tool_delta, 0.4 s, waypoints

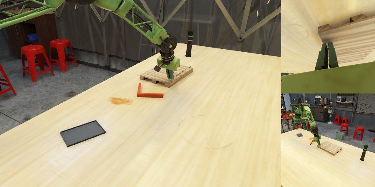R 171 467 1098, 21 93 30, -80 -1 59, 6. Base. Camera 506, 0 45 89, 100 0 0

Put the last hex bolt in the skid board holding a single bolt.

R502500505500500500494 B500500500
